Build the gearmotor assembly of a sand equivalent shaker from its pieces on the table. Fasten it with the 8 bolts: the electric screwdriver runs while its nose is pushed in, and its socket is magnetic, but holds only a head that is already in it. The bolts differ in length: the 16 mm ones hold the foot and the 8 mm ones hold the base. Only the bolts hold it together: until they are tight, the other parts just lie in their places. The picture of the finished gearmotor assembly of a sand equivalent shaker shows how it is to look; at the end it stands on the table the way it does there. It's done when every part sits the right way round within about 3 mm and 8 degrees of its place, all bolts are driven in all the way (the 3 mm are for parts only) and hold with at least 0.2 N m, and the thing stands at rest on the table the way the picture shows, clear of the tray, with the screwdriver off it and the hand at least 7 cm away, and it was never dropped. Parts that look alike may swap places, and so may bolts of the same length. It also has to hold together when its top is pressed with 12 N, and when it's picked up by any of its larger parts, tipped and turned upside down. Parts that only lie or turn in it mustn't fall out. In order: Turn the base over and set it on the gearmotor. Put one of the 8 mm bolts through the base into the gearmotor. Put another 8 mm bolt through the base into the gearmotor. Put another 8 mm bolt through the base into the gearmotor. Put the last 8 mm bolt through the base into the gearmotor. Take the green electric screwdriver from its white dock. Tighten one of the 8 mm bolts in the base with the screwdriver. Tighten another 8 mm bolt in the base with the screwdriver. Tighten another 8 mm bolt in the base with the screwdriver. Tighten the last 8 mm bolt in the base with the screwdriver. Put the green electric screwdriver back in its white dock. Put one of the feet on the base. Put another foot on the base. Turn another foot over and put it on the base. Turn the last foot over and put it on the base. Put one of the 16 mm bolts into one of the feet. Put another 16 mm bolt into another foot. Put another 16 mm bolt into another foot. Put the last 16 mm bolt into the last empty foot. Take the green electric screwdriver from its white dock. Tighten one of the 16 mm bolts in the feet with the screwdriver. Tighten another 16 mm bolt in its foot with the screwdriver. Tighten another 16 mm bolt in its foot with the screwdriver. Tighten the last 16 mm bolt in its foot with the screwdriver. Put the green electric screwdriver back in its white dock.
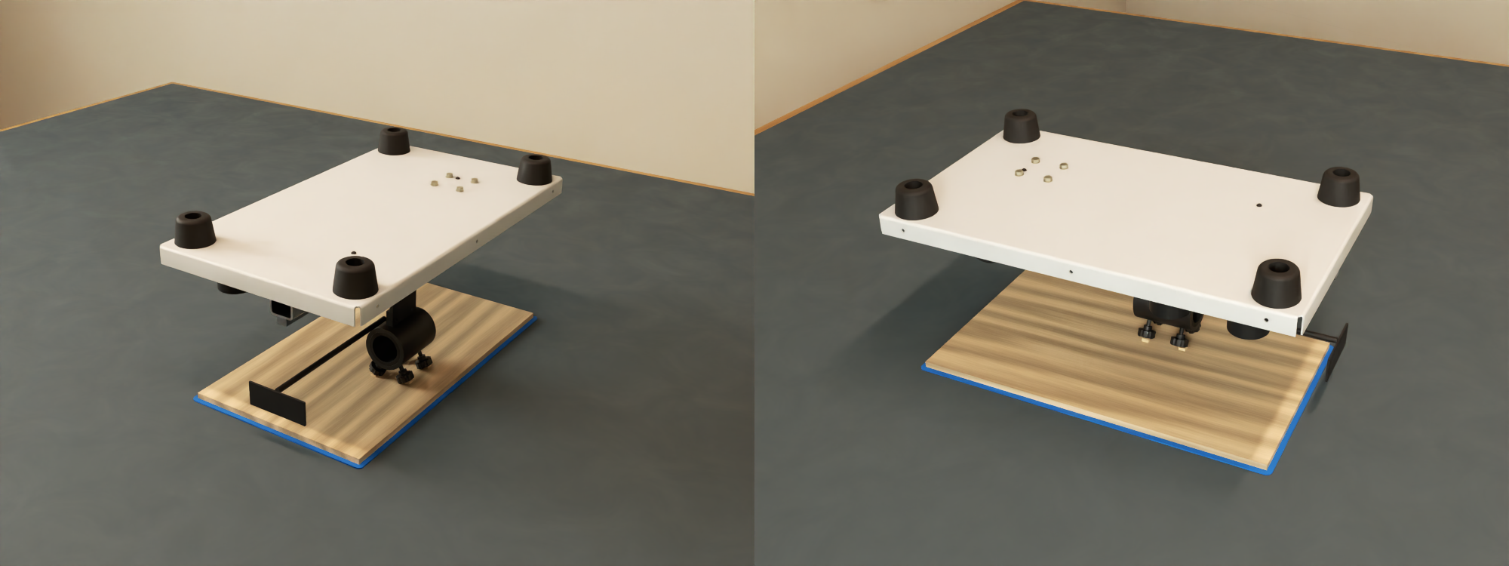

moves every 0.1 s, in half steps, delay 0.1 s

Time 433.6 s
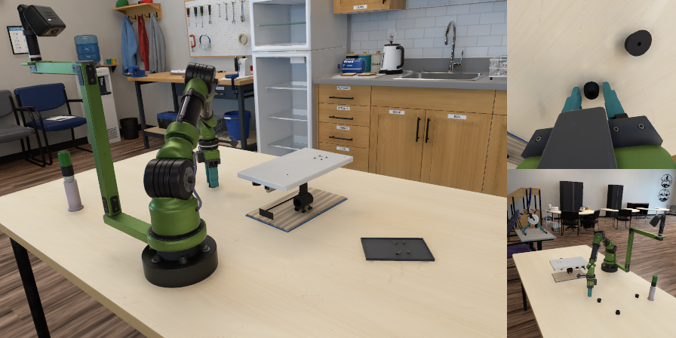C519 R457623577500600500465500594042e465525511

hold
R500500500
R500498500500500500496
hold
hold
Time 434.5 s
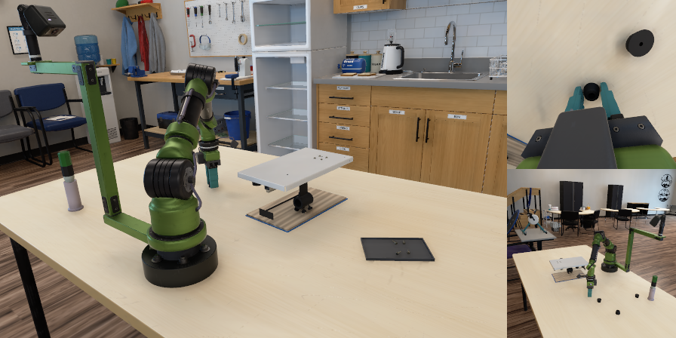C519 R457624577500600500465500594034e466525511

hold
R500500500500500500496
hold
R500500500500500500496
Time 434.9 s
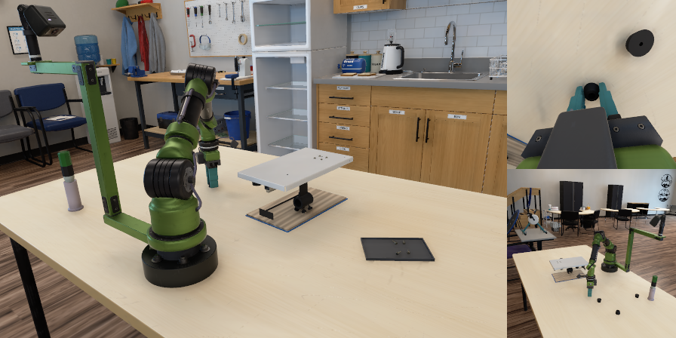C519 R457624577500600500465500594028e466525511

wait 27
R500496500
R500488498
R504472498500502500500
R520454495500506500500
R540442491500510500500
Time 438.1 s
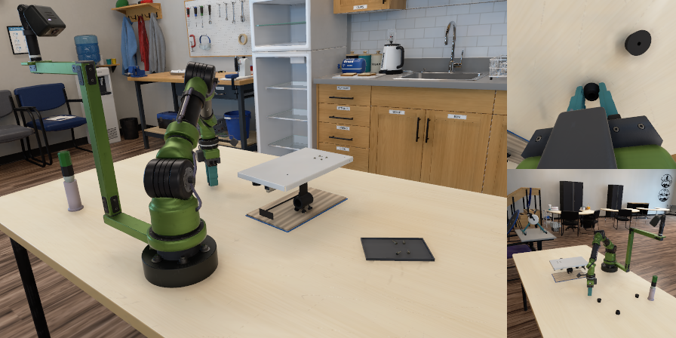C519 R458619576500600500466500594028e466522509

R559440484500516500500
R573442481500520500500
R581448481500520500500
R585450481500518500500
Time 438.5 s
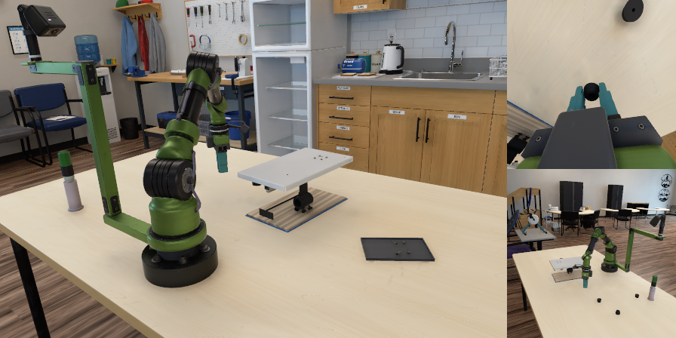C519 R472606573500600501479499598028e471515501

R585452481498518500500
R585452483498518502500
R587456485498516502500
R587458485498514500500
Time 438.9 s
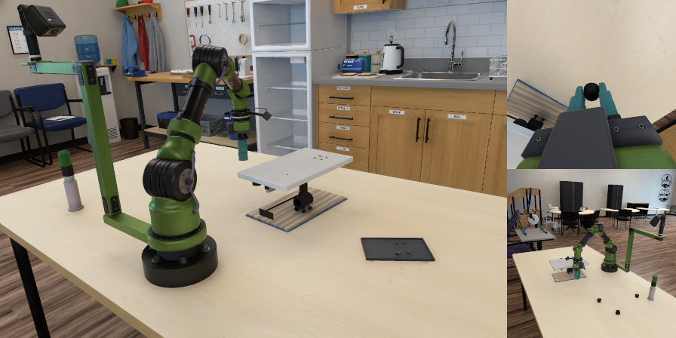C519 R493595569498600500493500600028e477514497

R589462483498512500500
R591464483498512500500
R591466483500514500500
R591470483500516500500
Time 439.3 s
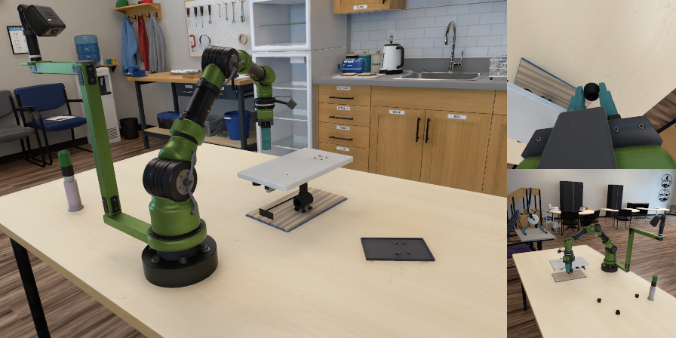C519 R513586565498600499503501600028e483516495

R595474480500516498500
R591482483500514498500
R582496485500512498500
R564510488500510498500
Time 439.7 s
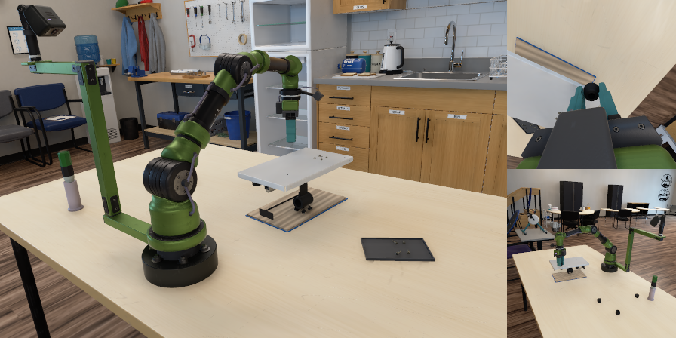C519 R531582562498600499513501599028e491522497

R536522493502506498500
R514526497
R504522498
R502514500
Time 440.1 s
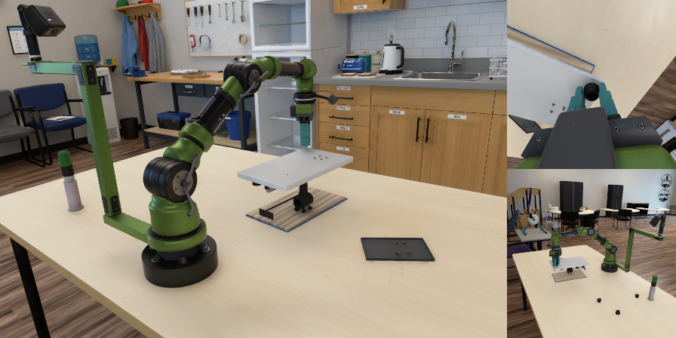C519 R538587560499600500517500599028e494524497

R500506500
hold
hold
hold
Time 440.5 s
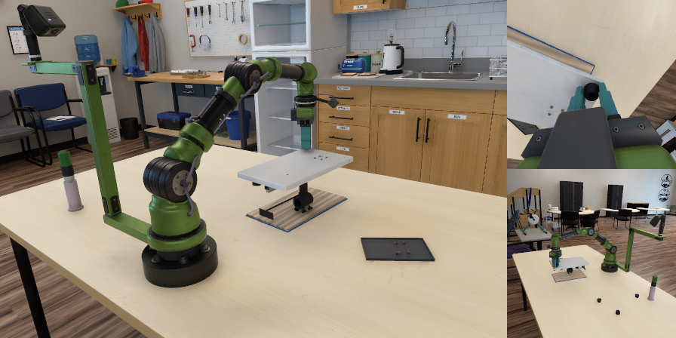C519 R538588560500600500517500599028e494524497

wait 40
R500502502498500506500
R498504502496500510500
R500506500
R500506500
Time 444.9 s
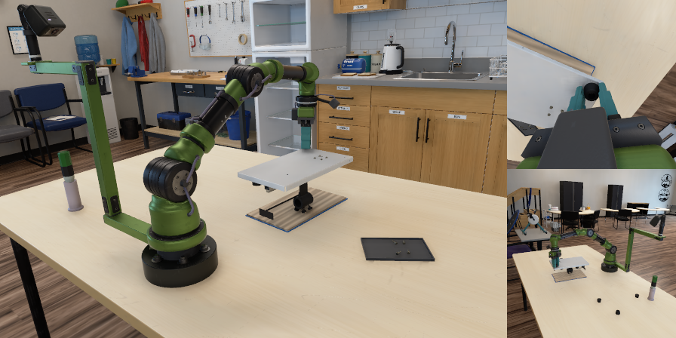C519 R538589560495600499517502599028e495527498

R500508500
R500506500
hold
hold
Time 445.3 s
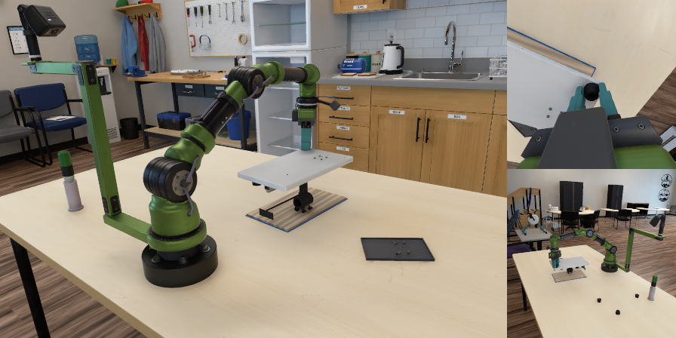C519 R538590560495600499517502599028e495527498

hold
hold
hold
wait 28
R500502500500500500515
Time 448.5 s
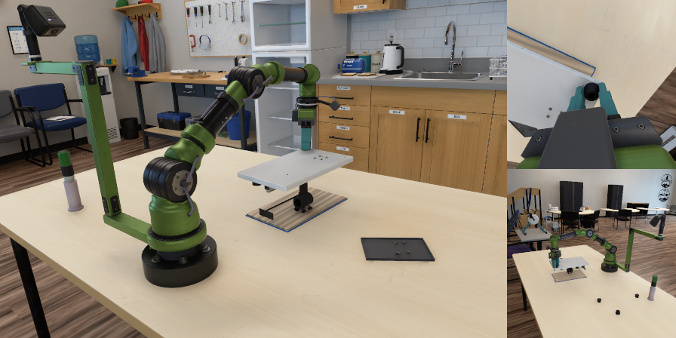C519 R538590560495600499517502599028e495527498

R500502500500500500511
hold
hold
hold
R500500500
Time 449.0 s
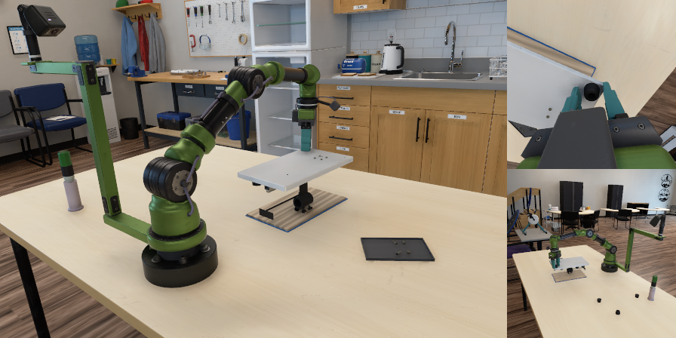C519 R538590560495600498517502599039e495527498

hold
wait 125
R500498500
R500488500
R498476500
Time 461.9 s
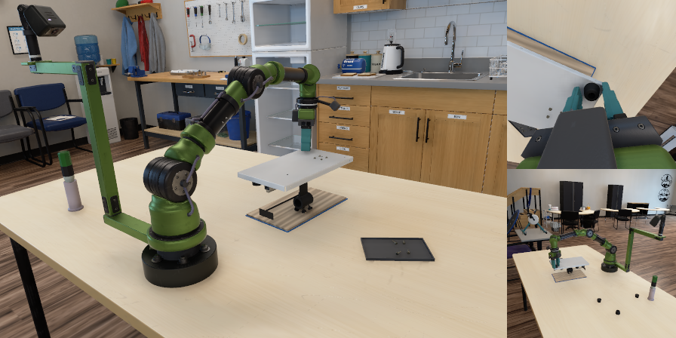C519 R538589560495600499517502599039e495527498

R484466505500502502500
R464462509502504502500
R437472518502504504500
R411488527504506506500
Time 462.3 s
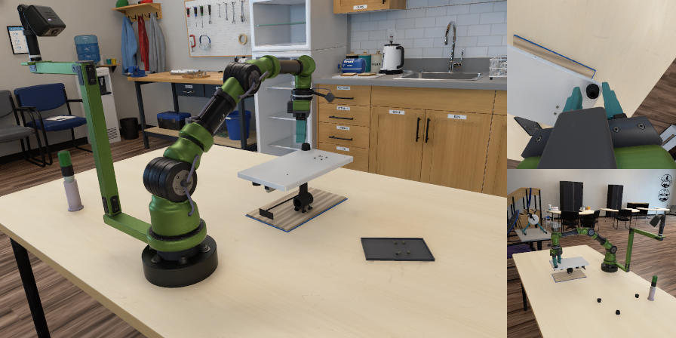C519 R530582563493600500519501598039e491523497

R399502530504508506500
R397506530504508506500
R399510532504508506500
R397512532504508506500
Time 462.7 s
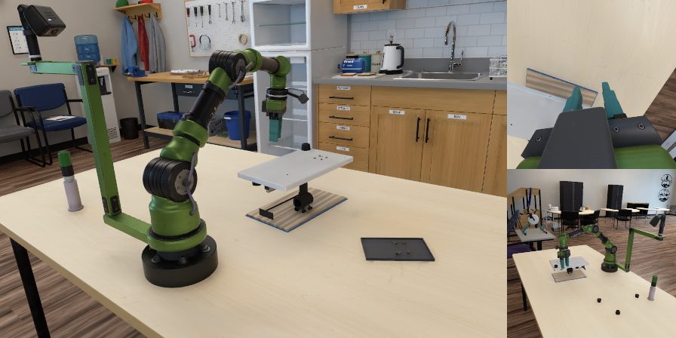C519 R508583569489599503525499597039e483516496

R399512532502508506500
R401514532502510506504
R401518532504510506500
R399518532504510506500
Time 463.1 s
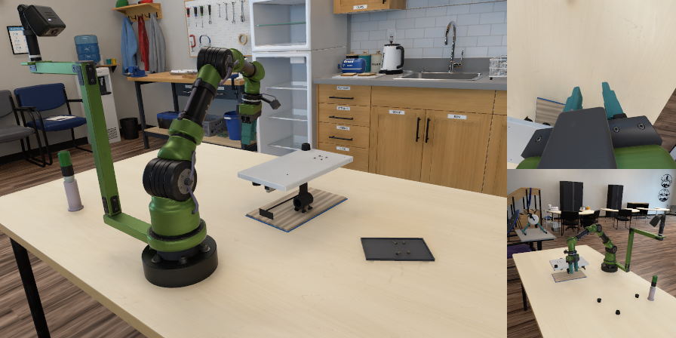C519 R486586576486599506532498595043e476514498

R399518534502510506500
R401520536502512506500
R403522536502512506500
R405522538502512506500
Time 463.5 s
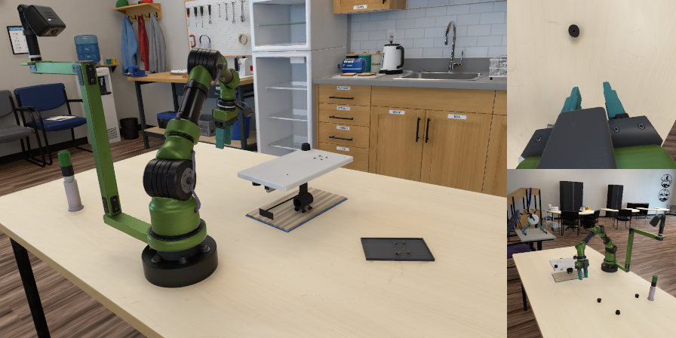C519 R464591584482598509540499592043e469516503

R405524538502514506503
R403526536502514506500
R403526536504514506500
R403526536506514508500
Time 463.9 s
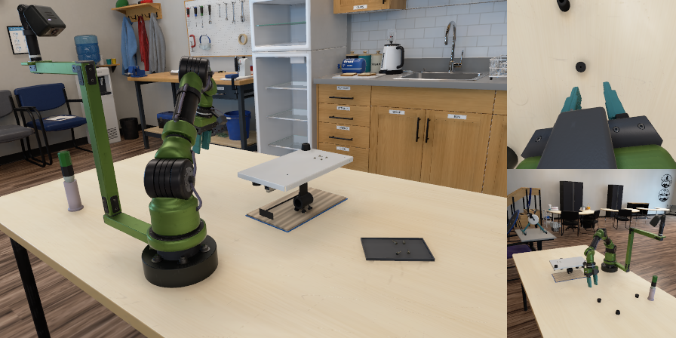C519 R443596592479597513550499587043e460521509

R403526534506512508503
R403526532504510508496
R403526532504510508500
R403528530506512508500
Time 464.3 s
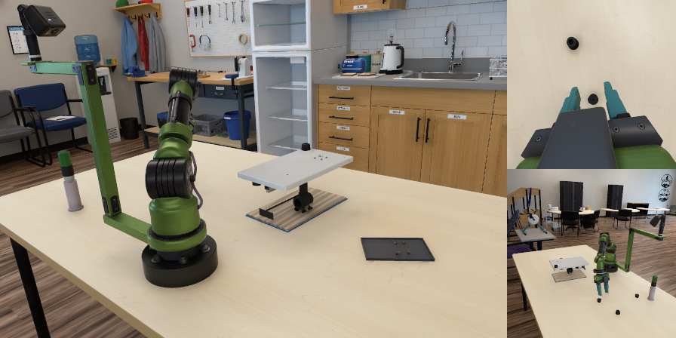C519 R418603600475595518558500581042e451529515

R403534530506512508500
R409540527506510508500
R429544523506506506500
R451544518504504504500
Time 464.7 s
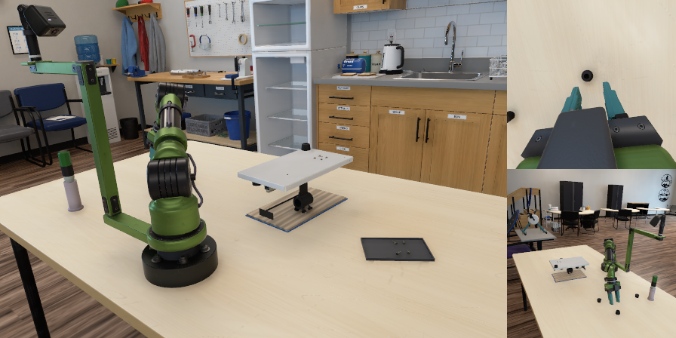C519 R402611605472593523563500578042e441539519

R476536509
R494526502
R500514500
hold
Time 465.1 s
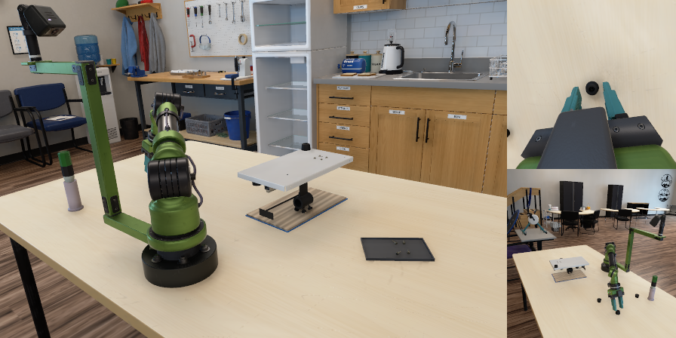C519 R399617606472593524564500577042e439543521

hold
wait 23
R500502500
R500508500
R500516500
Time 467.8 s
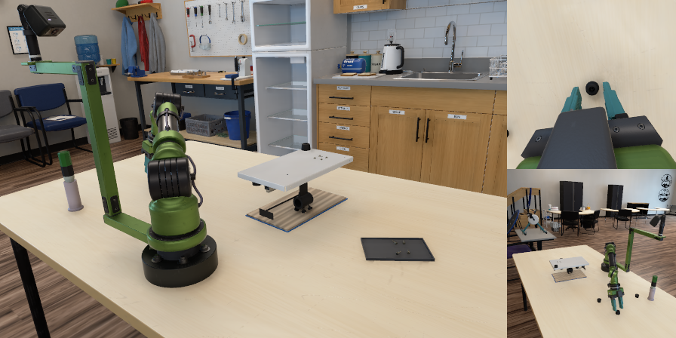C519 R399617606471593524564500577042e439543521

R500520500
R500520500
R500518500
R500512500
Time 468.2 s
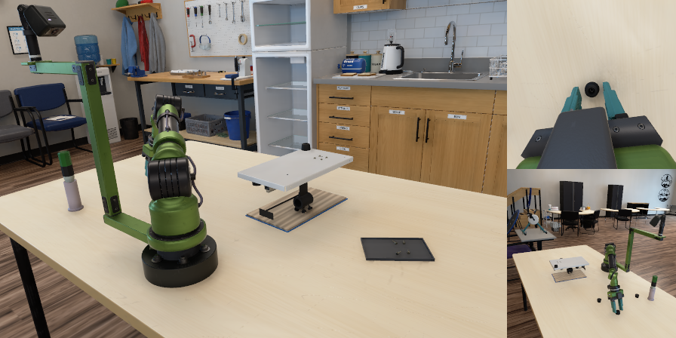C519 R399621606471593524564500577042e439545521

R500506500
hold
hold
R500500500500500500496
